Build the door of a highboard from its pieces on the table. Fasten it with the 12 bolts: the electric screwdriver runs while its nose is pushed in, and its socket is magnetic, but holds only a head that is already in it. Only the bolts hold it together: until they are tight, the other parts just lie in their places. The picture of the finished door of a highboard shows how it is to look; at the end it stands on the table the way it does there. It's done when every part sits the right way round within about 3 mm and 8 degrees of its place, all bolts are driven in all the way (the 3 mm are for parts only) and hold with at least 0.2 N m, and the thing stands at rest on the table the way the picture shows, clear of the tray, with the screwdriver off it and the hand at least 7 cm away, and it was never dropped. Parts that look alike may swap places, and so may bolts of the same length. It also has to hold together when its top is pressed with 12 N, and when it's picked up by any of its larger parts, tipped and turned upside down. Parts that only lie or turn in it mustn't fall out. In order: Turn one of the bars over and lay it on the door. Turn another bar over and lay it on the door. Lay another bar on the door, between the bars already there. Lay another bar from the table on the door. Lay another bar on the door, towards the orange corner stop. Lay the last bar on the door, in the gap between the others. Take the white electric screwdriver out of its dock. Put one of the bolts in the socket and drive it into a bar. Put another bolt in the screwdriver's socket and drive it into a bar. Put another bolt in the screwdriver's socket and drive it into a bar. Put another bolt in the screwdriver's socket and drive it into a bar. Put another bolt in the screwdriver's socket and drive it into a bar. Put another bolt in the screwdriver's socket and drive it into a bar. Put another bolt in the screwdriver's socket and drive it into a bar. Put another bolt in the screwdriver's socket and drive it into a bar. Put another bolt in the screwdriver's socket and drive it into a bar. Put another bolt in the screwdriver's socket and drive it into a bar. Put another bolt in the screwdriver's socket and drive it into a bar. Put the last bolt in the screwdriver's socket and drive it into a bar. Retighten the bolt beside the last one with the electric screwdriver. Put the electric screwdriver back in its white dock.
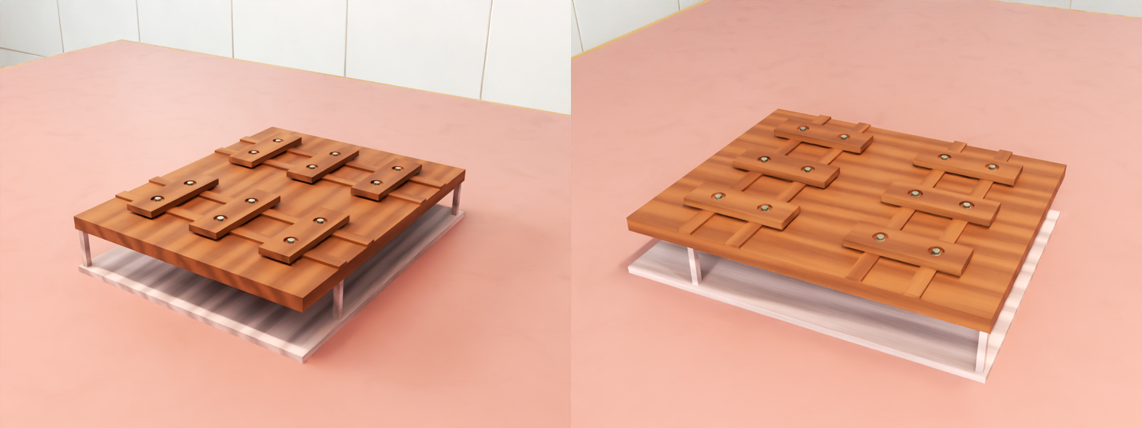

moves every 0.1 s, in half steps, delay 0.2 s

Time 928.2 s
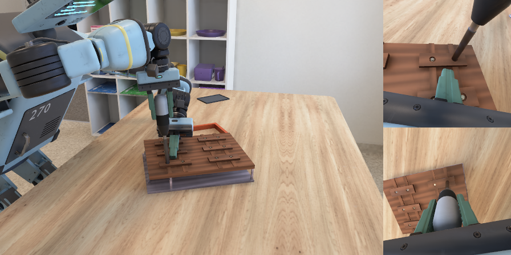C522 R478580466508599492403506479037e424535413 L483615473495557418400502507000e467577592

R519500506
R521500506505502508500
R523498506505502510500 L497560506
hold
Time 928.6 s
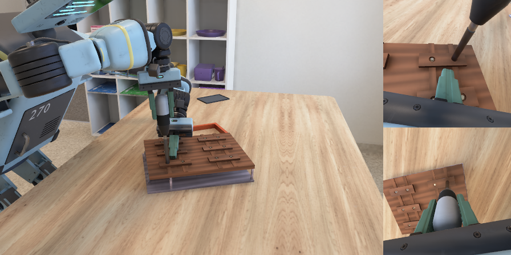C522 R478580466506599492402504478037e425535414 L483615473495557418400502507000e467577592

hold
hold
hold
hold
